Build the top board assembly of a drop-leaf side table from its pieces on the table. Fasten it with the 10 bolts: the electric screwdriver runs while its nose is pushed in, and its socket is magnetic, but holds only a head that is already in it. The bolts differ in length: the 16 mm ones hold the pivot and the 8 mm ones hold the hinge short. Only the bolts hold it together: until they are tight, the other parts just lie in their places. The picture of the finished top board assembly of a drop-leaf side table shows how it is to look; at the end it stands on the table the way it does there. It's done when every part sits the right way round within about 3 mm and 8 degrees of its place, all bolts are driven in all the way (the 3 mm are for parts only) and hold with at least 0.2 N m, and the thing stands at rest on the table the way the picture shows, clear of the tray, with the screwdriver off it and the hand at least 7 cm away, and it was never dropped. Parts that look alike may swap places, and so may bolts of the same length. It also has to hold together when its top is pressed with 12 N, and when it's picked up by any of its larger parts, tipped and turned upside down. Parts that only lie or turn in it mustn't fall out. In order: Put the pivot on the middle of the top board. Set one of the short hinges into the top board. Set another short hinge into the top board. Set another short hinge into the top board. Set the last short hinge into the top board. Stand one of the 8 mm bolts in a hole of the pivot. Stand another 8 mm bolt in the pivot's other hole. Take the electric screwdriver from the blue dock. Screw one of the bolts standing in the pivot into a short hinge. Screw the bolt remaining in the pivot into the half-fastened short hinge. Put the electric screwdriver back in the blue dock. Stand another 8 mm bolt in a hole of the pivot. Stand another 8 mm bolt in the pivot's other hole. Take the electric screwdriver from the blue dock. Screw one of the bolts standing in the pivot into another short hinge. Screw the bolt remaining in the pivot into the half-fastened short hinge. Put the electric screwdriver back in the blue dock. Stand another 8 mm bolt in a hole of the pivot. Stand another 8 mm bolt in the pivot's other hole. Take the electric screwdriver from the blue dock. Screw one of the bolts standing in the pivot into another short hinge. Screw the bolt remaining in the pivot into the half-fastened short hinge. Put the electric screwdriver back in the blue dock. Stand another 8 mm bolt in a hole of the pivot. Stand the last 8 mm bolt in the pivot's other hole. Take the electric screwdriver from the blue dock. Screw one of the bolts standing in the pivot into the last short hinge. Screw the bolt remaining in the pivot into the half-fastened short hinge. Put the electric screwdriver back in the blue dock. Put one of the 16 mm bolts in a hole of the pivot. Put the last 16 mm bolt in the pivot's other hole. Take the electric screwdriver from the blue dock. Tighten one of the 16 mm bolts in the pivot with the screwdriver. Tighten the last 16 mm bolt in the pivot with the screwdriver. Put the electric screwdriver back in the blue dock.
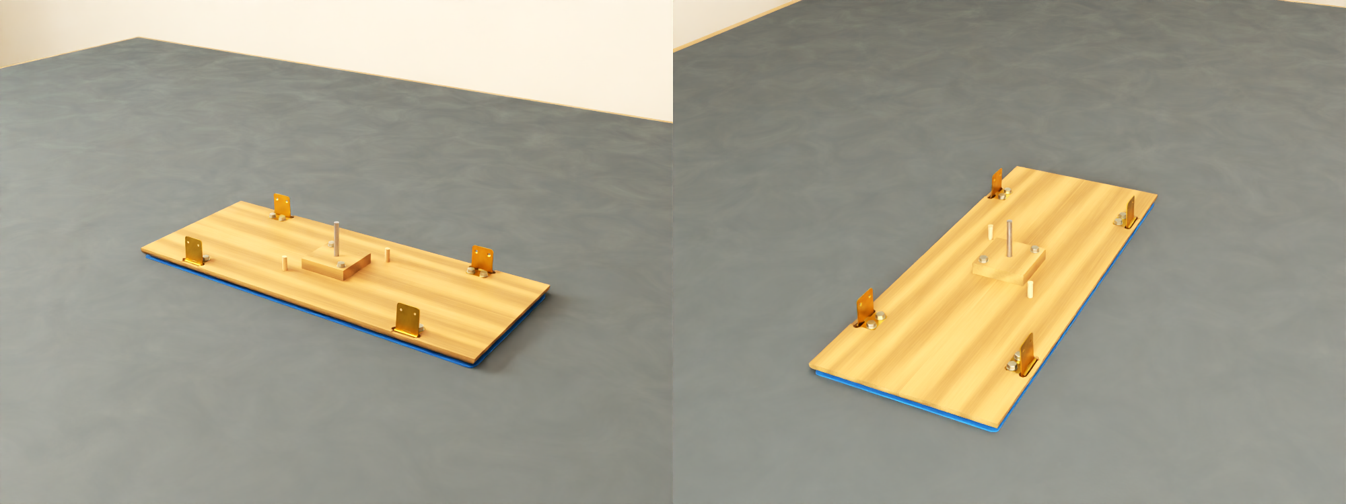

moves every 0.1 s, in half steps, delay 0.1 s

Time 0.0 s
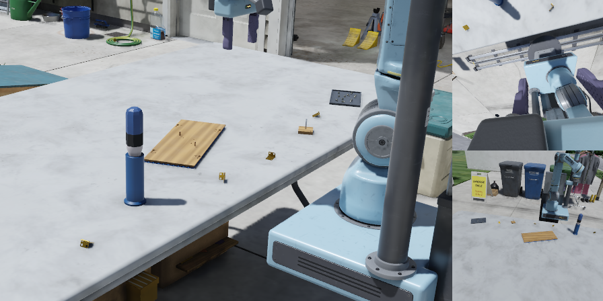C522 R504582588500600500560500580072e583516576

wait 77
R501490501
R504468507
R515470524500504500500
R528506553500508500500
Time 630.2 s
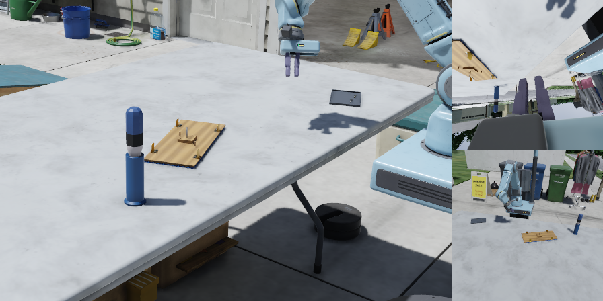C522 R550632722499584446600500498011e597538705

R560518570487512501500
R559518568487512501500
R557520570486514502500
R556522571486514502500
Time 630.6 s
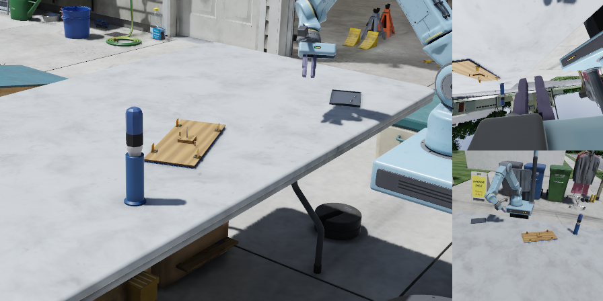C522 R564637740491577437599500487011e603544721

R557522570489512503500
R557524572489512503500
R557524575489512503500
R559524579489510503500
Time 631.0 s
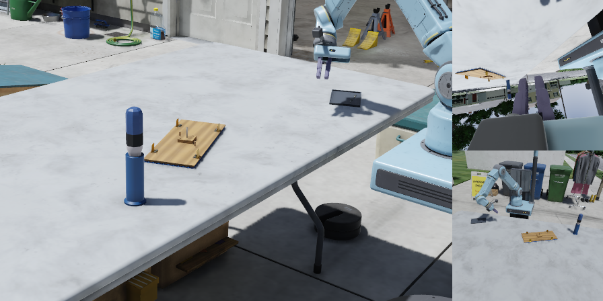C522 R575642754485571432598500478011e607549732

R560524578489510503500
R563528578489512503500
R563528575490510504500
R562528574490510504500
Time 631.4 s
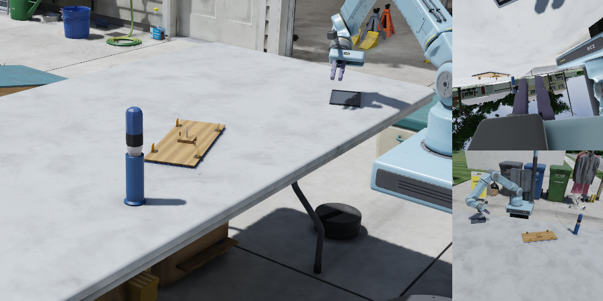C522 R590648773477564427595500470011e618564749

R557528570491508503500
R553530562494508503500
R549532558494508503500
R536540543494506503500
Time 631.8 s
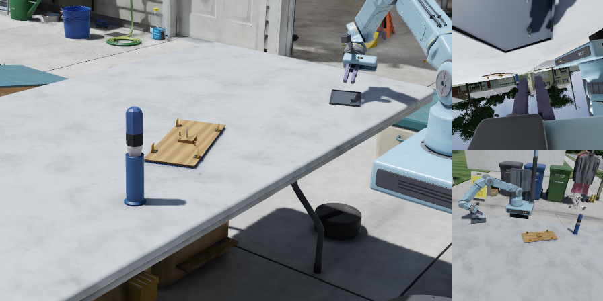C522 R600653786472560425594500465011e626574757

R519548526
R504542510499502501500
R500532503
R500520503
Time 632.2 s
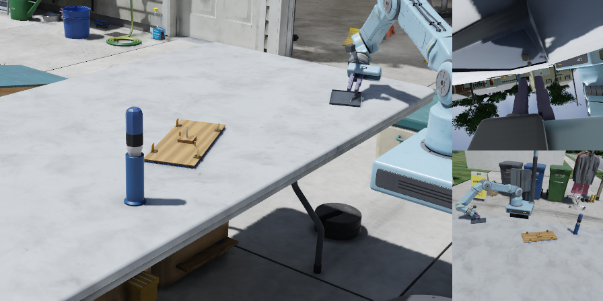C522 R604662791470558424593500463011e630586763

hold
hold
hold
hold
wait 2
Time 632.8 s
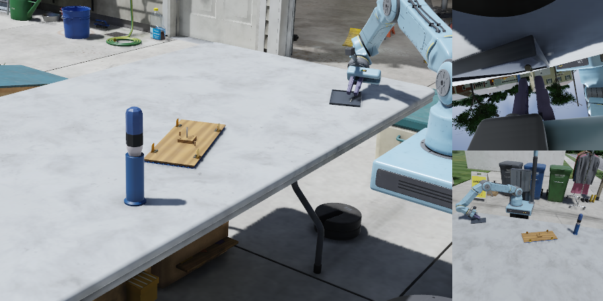C522 R604664791469558424593500463011e630588764

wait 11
R499502499
R499504496
R499506493
R499508493
R497508494
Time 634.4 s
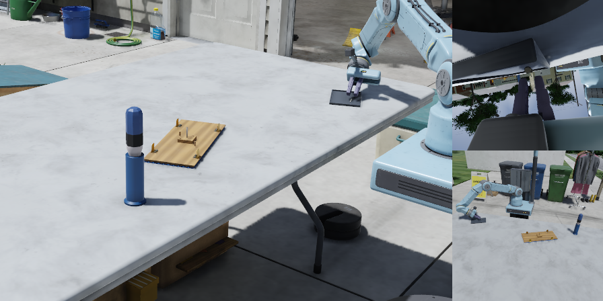C522 R604665790470558424593500463011e630588764

R499506496
R500506494
R499508493
R497508494
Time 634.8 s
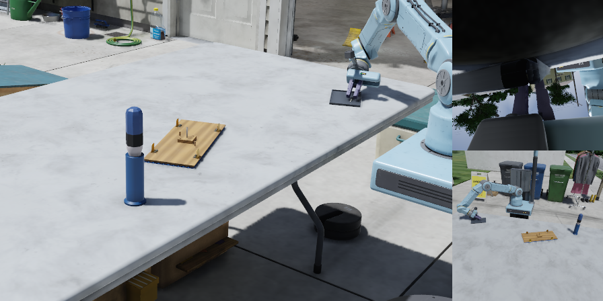C522 R604666789469558424593500463011e629588764

R497508494
R499508493
R499508493
R500500500
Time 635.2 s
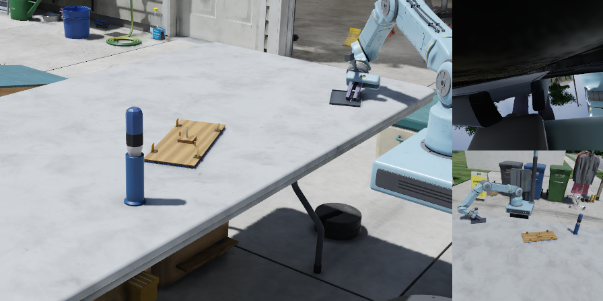C522 R603668788469558425593500462011e629588763

R500500503
hold
R500500500
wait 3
R500500500500500500489
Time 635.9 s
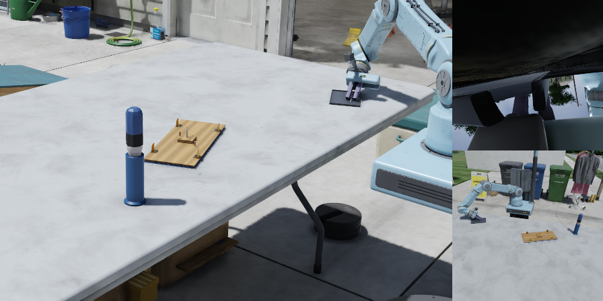C522 R603668788469558424593500463011e629588763

hold
hold
hold
hold
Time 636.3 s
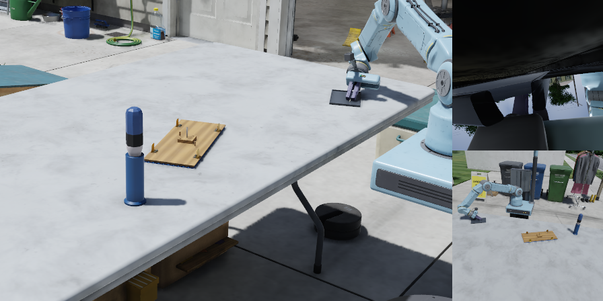C522 R603668788469558424593500463006e629588763

hold
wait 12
R500496500
R499476496
R495452491503498500500
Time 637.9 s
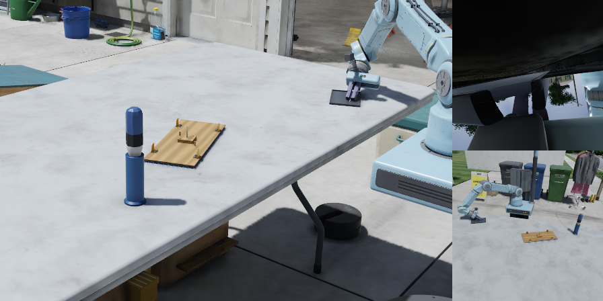C522 R603667788469558424593500463006e629588763

R482436484509492497500
R464434474511488495500
R447448459514484495500
R441468449516482496500
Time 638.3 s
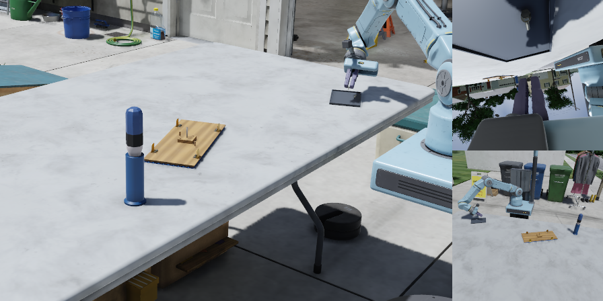C522 R598654783476564427595500468006e623571755

R434482442518482496500
R430490437521480496500
R428496439521478496500
R427498440523478498500
